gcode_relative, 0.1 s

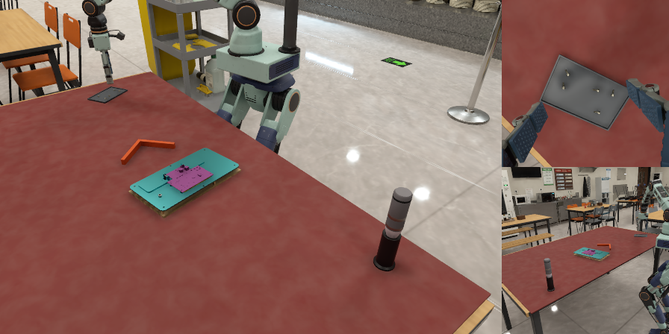R 390 -459 87, 0 0 -100, 52 85 0, 110. Base. Camera 1185 1017 671, -63 -54 -56, -65 76 -1

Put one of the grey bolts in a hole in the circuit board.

G91 G1 X2.3 Y-0.4 Z-0.8 A0.0 B0.0 C-3.8 S110.3
